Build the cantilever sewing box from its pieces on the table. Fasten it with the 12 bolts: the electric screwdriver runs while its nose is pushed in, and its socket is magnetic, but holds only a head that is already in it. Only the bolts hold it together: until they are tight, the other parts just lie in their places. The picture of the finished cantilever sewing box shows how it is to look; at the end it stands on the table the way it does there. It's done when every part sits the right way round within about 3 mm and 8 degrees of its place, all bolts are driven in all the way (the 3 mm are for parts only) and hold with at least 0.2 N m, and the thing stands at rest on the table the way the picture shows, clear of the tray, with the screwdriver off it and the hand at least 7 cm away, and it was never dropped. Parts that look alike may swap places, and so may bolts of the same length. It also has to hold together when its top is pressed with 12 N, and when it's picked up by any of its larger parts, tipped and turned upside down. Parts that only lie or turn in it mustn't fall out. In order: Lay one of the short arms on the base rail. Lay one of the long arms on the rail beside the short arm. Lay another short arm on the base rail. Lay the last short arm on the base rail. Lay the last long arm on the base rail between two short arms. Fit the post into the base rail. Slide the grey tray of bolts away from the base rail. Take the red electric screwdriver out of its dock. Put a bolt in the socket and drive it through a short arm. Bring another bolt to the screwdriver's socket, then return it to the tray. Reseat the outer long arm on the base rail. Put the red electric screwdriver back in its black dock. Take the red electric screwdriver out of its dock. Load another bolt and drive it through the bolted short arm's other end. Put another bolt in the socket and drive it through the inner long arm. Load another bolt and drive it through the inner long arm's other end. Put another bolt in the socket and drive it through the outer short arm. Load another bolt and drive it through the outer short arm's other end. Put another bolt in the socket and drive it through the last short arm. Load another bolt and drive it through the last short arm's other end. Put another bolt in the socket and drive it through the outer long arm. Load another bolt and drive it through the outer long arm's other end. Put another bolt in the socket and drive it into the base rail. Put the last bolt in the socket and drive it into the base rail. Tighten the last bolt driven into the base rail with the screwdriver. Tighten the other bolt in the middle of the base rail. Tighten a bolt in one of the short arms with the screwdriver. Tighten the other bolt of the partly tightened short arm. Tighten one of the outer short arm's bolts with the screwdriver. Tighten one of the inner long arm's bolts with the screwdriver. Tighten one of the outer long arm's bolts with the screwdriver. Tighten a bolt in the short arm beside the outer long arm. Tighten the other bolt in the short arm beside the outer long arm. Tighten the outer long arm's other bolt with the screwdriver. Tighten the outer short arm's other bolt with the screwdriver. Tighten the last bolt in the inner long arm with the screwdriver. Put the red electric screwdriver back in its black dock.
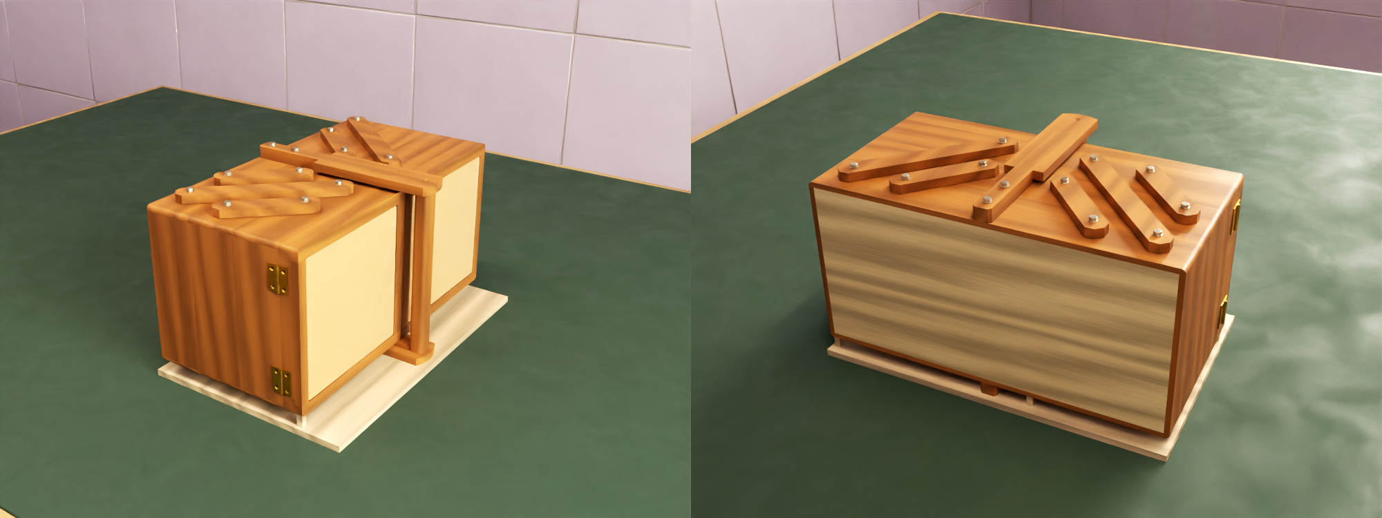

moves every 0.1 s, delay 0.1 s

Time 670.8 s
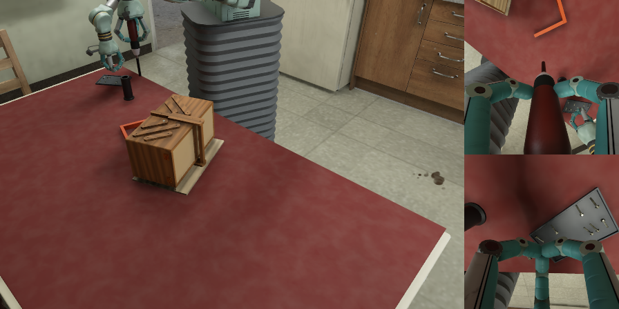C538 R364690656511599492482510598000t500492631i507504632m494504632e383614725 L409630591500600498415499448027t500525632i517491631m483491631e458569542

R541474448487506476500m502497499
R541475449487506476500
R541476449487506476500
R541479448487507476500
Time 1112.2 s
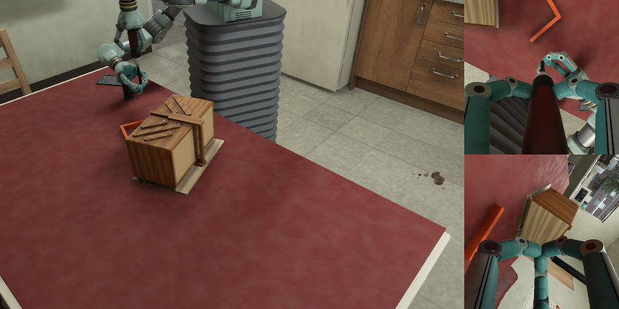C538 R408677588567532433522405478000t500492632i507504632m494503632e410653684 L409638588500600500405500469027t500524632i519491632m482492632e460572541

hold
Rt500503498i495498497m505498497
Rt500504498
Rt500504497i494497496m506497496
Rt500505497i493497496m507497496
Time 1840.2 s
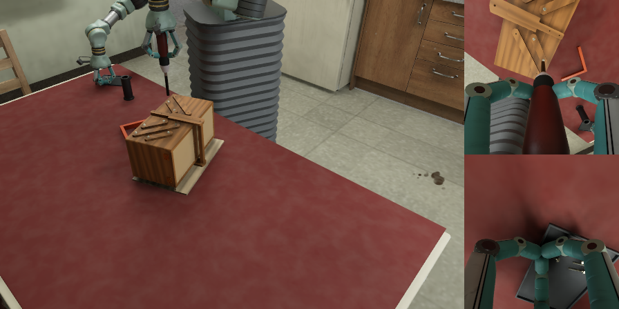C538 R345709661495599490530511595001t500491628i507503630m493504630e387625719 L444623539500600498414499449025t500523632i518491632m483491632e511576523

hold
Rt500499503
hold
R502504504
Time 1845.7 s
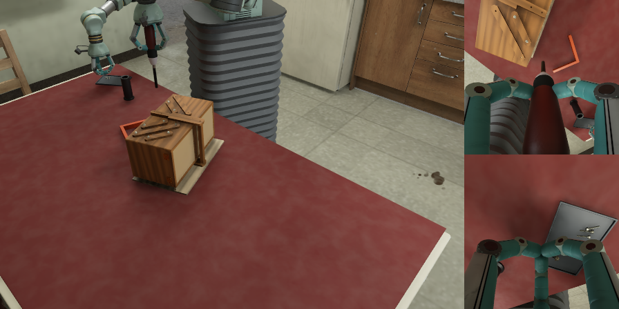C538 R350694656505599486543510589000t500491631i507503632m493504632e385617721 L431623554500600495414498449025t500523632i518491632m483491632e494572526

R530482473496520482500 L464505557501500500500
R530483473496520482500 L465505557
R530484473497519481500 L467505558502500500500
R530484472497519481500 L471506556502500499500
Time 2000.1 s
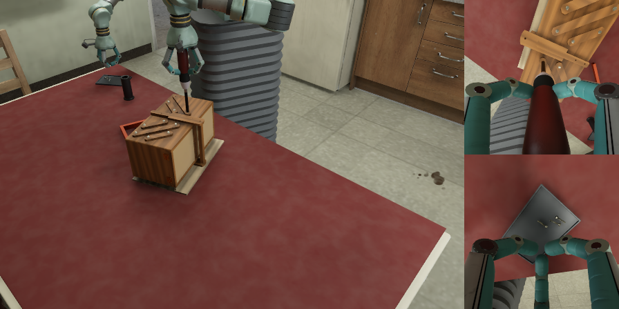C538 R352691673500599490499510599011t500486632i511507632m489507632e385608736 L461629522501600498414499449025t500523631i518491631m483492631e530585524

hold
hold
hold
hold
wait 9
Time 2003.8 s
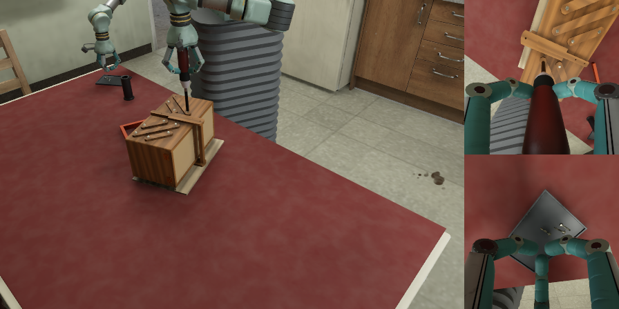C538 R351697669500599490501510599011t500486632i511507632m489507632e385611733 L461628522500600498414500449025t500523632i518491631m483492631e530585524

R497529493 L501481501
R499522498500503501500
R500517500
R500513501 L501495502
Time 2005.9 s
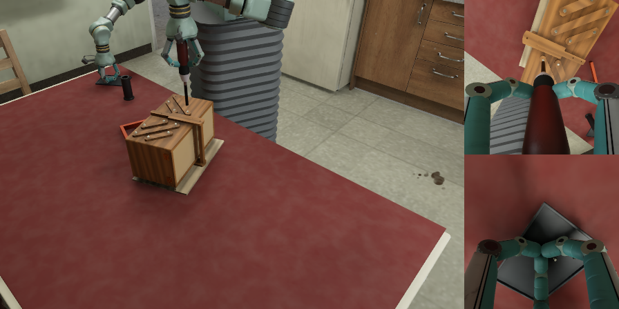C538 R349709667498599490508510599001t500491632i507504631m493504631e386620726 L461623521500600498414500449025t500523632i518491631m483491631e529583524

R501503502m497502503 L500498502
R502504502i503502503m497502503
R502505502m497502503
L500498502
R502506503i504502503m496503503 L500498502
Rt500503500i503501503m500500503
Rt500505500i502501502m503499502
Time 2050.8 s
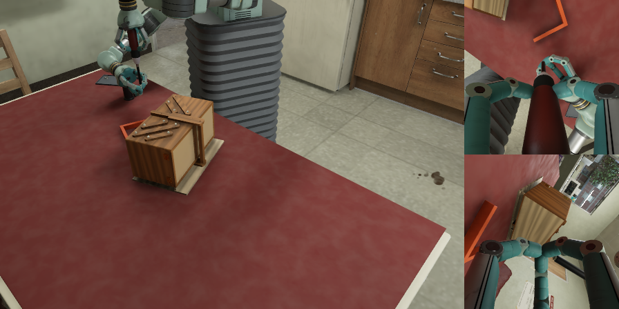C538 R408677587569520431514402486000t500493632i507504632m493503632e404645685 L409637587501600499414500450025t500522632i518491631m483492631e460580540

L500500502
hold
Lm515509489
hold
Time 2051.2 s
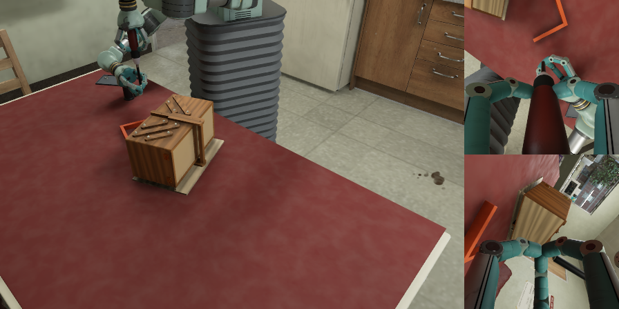C538 R408677587569520431514402486000t500493632i507504632m493503632e404645685 L409637587501600498414500450025t500522632i518491631m483492631e460580540

hold
hold
hold
hold
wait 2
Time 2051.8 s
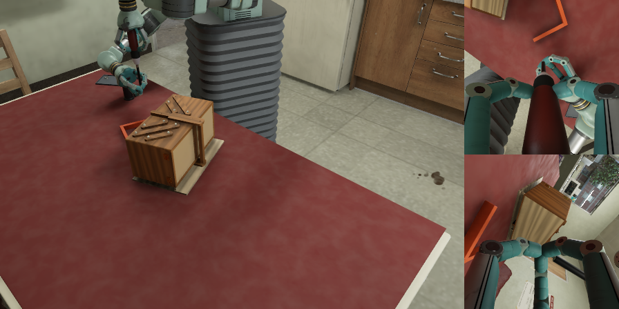C538 R408678586569520431514402486000t500493632i507504632m493503632e404645685 L409638587501600499414500450025t500522632i518491631m483492631e460580540

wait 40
Lm515508489
hold
hold
hold
hold
hold
hold
hold
hold
hold
hold
hold
hold
hold
hold
hold
hold
hold
hold
hold
hold
hold
hold
hold
hold
hold
hold
hold
hold
hold
hold
hold
Ri497498498
Rt500501499i499500499m501500499
Rt500497500i502502500m498502500
Rt500496501i503502501m497503501 L500498502
Rt500497500m497502501
R501499502
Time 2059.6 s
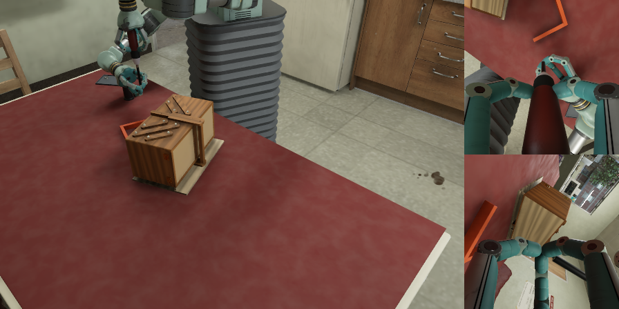C538 R408677586570519431514402486004t500490632i508505632m492505632e404645685 L409638587501600499414500450025t500522632i518491631m483492631e460580540

Rt500498500i502501500 L500496501
L501494501
Rt500499500 L501489501
L501483501
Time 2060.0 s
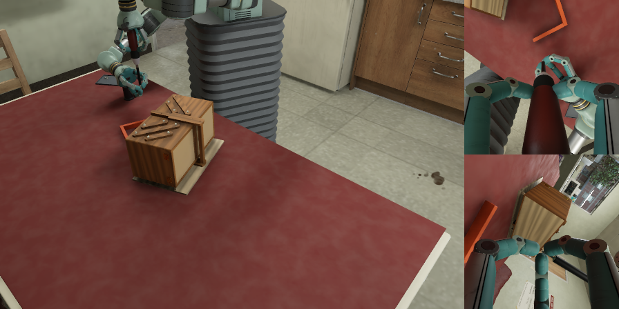C538 R408678587569519431514402486008t500488633i511506632m490506633e404645685 L408637587501600499414500450025t500522632i518491631m483492631e459580540

L500479501
L500479501
L501483501
hold
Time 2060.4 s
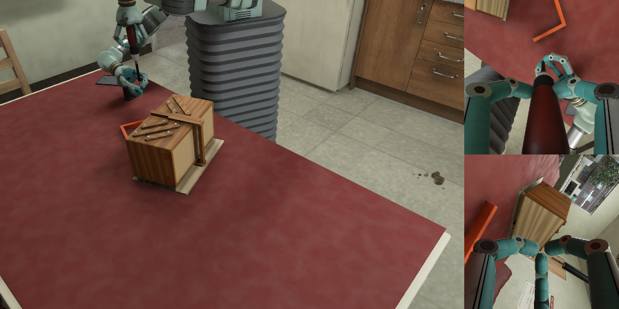C538 R408678587570520431514402486009t500487633i511506632m490506633e404645685 L408632587501600499414500450025t500522632i518491631m483492631e460576540

L501493502
hold
hold
hold
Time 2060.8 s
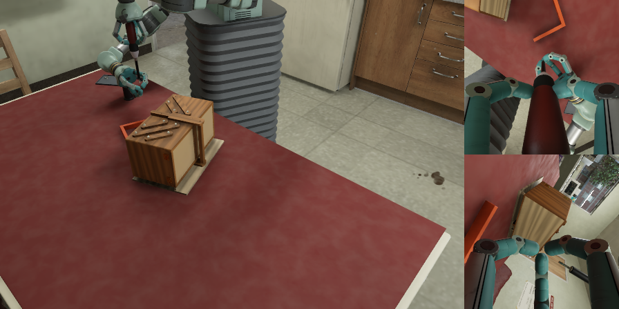C538 R408678587569520431514402486009t500487633i511506632m490506633e404645685 L408631587501600499414500450025t500522632i518491631m483492631e460576541

hold
hold
hold
hold
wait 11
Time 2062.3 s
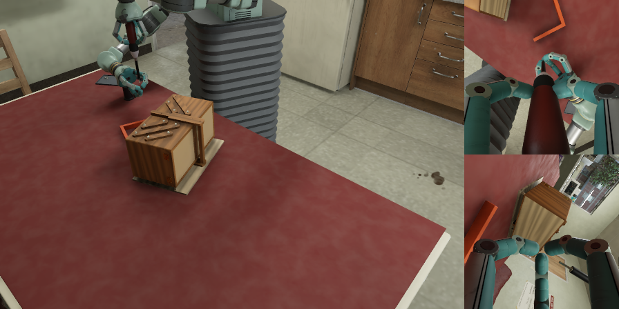C538 R408678587569520431514402486009t500487633i511506632m490506633e404645685 L408631587501600499414500450025t500522632i518491631m483492631e460576541

hold
R500498503i499500500 L501496501
R496498507500499501500 L503492499
R491496513500498504500 L507488494
R485490521500496510500 L517483484499500500500
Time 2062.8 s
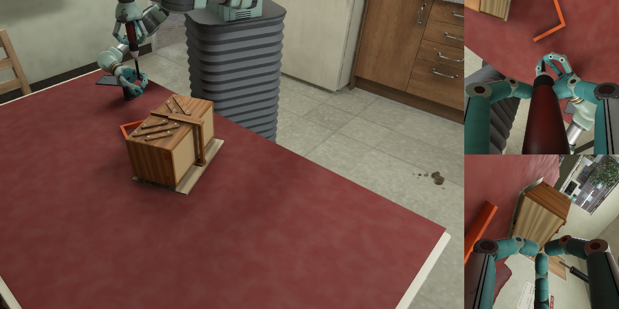C538 R408678587570520431514402486008t500487633i510506632m490506633e403644685 L409630587501600499414500450025t500522632i518491631m483492631e461575540

R482484528500493516500 L528481474
R480483533500491521500 L537480465
R479486536500490523500 L543481460499499500500
R478492537500489524500 L546481458
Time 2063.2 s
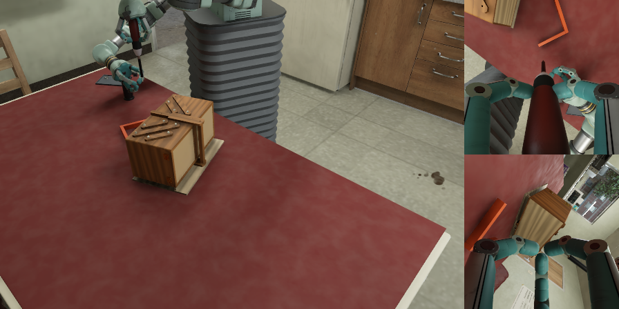C538 R403675593570529435527405487008t500487633i510506632m490506633e398640690 L414626580501600498414500450025t500522632i518491631m483492631e468573536

R478496537500489525500i501500500m499500500 L548482458499499500500
R477499538501488525500 L549483460
R477500539501487524500 L550485463
R476501539501486524500 L551487464
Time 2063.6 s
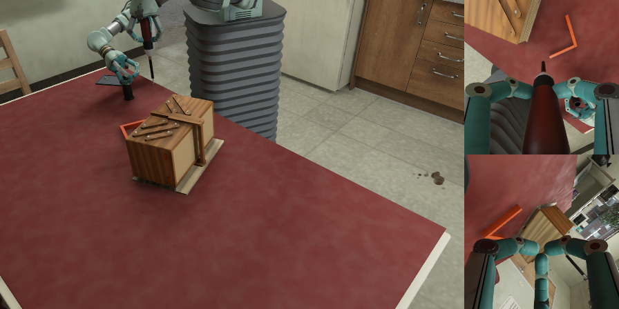C538 R396674604567546443551415491009t500487633i511506632m489506633e392633698 L428621567500600497414499449025t500522632i518491631m483491631e485571529

R476503539501486524500m500501500 L549491465
R475504539502486524500 L544501469
R475504540502485523500 L536510475500499499500
R474505541503485523500 L524514485
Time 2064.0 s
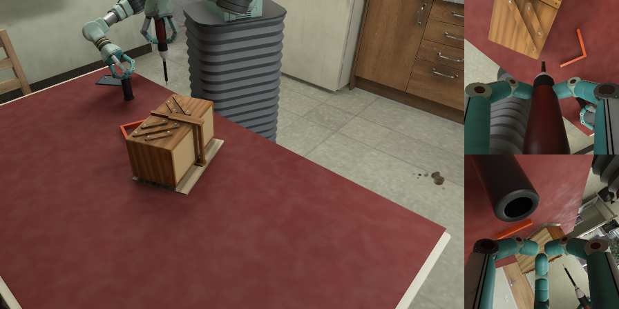C538 R389676616561563452571430498009t500487632i511506632m489506633e388625704 L442619556500600497414499449025t500522632i518491631m483491631e503573525

R472507542503484522500 L514514493
R472508542503484522500 L506508498500500500500
R471508543503484522500t500499500i501500500m499500500
R471509544503483522500 L501500501
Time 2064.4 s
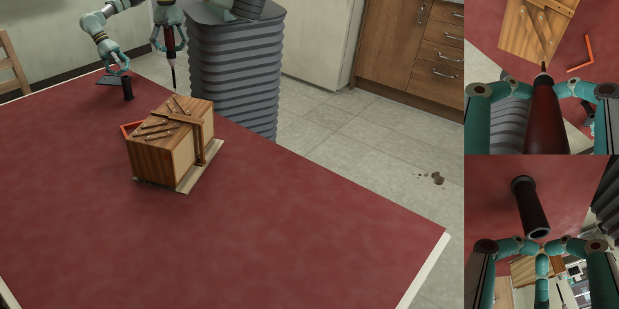C538 R380678628551578464585448509009t500487632i511506632m489507633e385618710 L448623551501600498414500448025t500522632i518491631m483491631e510577523

R469510545504483521500 L501498502
R469511545505482521500
R468511545505482520500
R468511545505482520500
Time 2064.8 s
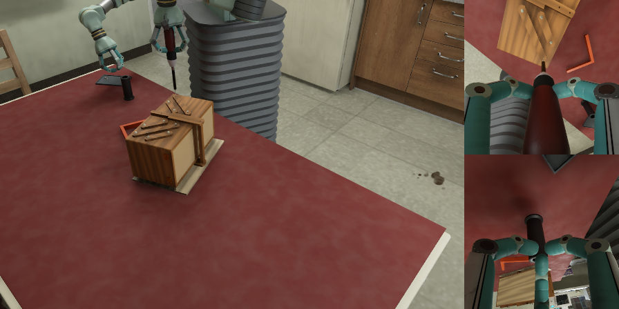C538 R370683643536590476592469525011t500486633i512506632m488507633e384612717 L448624551501600498414499448025t500522632i518491631m483491631e511577523

R468511545505482520500
R468511545506482520500
R468511545507481519500
R469511546508481519500
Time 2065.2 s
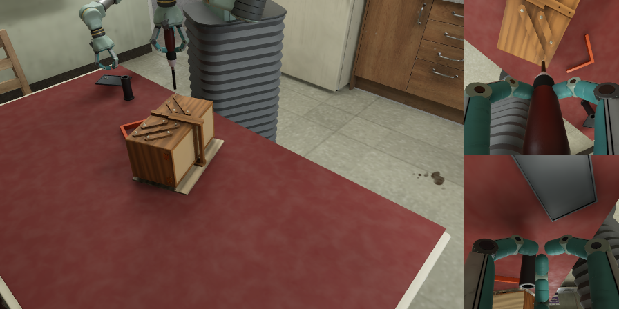C538 R361686655523596486591484539011t500486633i512506632m488507633e383609722 L448624551501600498414500448025t500522632i518491631m483491631e511577523

R470510546508481518500
R474508541507484516500
R480507533505487512500
R488504522504491508500
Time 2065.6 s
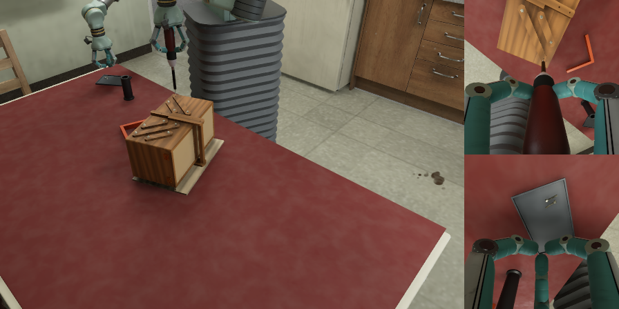C538 R351689668506600497584497555011t500486633i512506632m488507633e383607727 L448624551501600498414499448025t500522632i518491631m483491631e511577523

R494501512502495504500
hold
hold
hold
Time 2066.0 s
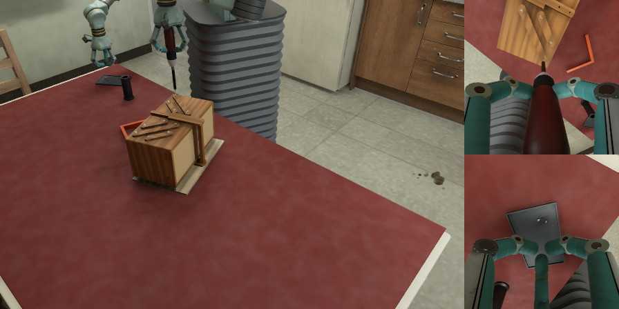C538 R348691674500600500579500561011t500486633i512506632m488507633e384606730 L448624551501600498414499448025t500522632i518491631m483491631e511577523

R501499501
hold
hold
hold
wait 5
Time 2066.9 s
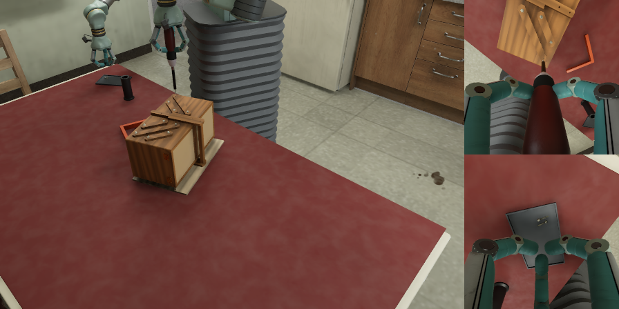C538 R348691674500600500579500561011t500486633i512506632m488507633e384606730 L448624551501600498414499448025t500522632i518491631m483491631e511577523

hold
hold
Lm514509490
hold
hold
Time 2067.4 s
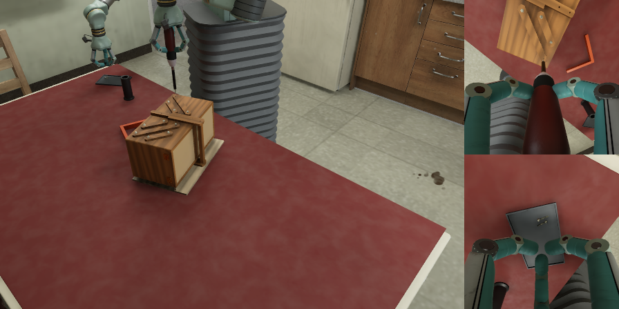C538 R348691674500600500579500561011t500486633i512506632m488507633e384606730 L448624551501600498414499448025t500522632i518491631m483492631e511577523

hold
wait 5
L500498500
L500498498
L499499497
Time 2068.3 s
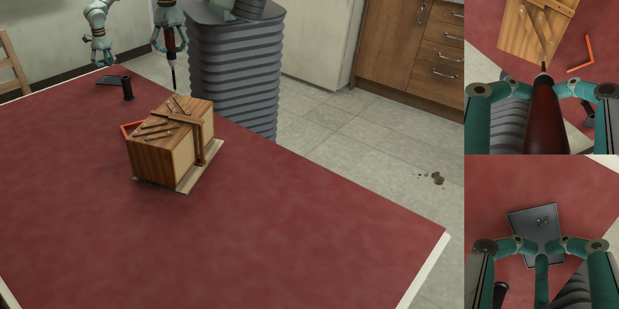C538 R348691674500600500579500561011t500486633i512506632m488507633e384606730 L448624551501600498414499448025t500523632i518491631m483492631e511577523

L500500497
L500501498
L501501500
L501501501
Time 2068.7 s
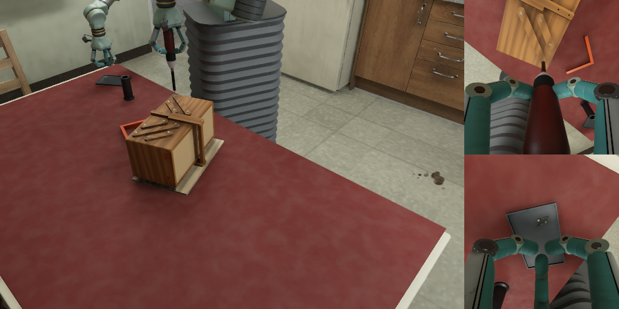C538 R348691674500600500579500561011t500486633i512506632m488507633e384606730 L448625550501600498414499448025t500523632i518491631m483492631e511577523

hold
L501500502
L501500502
L501500501
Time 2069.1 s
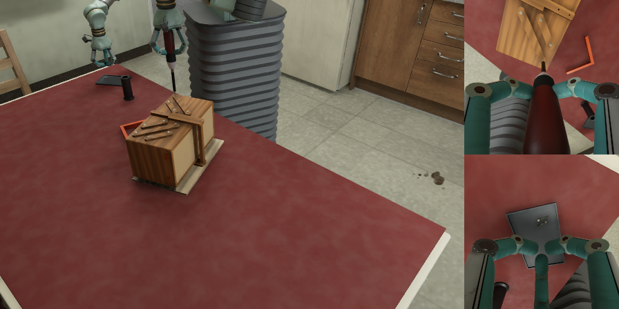C538 R348691674500600500579500561011t500486633i512506632m488507633e384606730 L448625550501600498414499448025t500523632i518491631m483492631e511578523

L501500501
L501500501
L501500502
L501500502
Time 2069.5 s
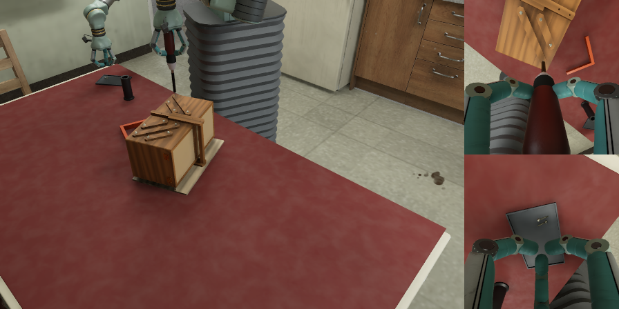C538 R348691674500600500579500561011t500486633i512506632m488507633e384606730 L448626550501600498414500448025t500523632i518491631m483492631e511578523

hold
L502499501
L502500501
L502500502m515509489
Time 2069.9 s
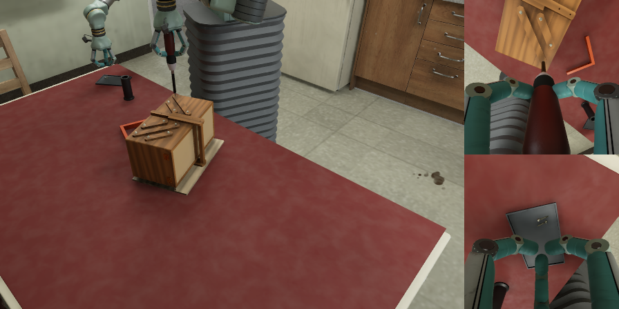C538 R348691674500600500579500561011t500486633i512506632m488507633e384606730 L448627550501600498414499448025t500523632i518491631m483492631e511578523

L502500502
L501500502
L501500502
L500501502
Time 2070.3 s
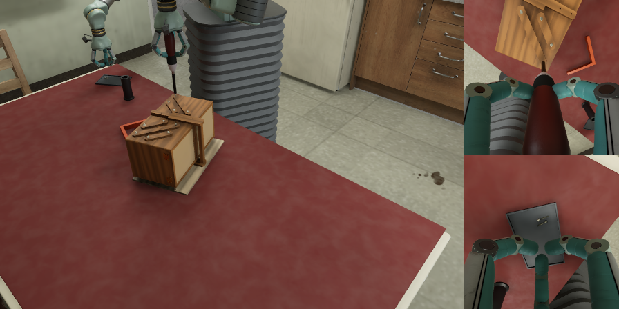C538 R348691674500600500579500561011t500486633i512506632m488507633e384606730 L448627550501600498414499448025t500523632i518491631m483492631e511579523

hold
L500500502
hold
hold
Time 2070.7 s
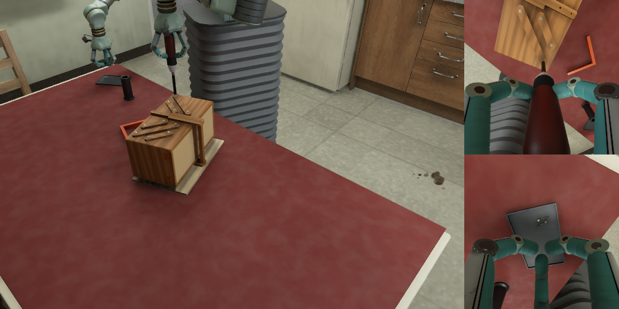C538 R348691674500600500579500561011t500486633i512506632m488507633e384606730 L448628550501600498414499448025t500523632i518491631m483492631e511579523

L501498501
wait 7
L500498502
L499498502
hold
L498498501
L499498499
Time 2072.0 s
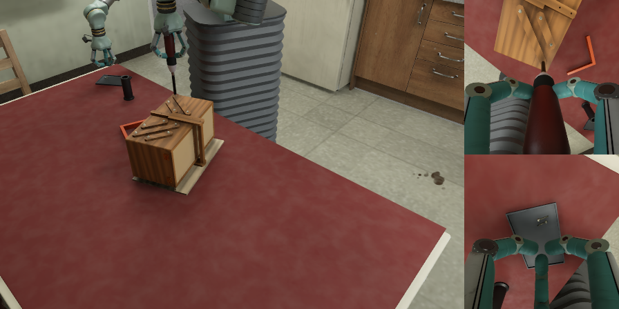C538 R348691674500600500579500561011t500486633i512506632m488507633e384606730 L448628550501600498414500448025t500522632i518491631m483492631e511579523

L500498498
hold
L503498499
L503498501
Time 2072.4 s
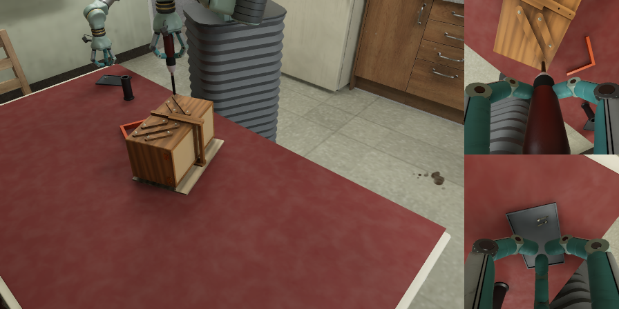C538 R348691674500600500579500561011t500486633i512506632m488507633e384606730 L447628550501600498414500448025t500522632i518491631m483492631e511579523

L503498502
L502498503
L501498504
hold
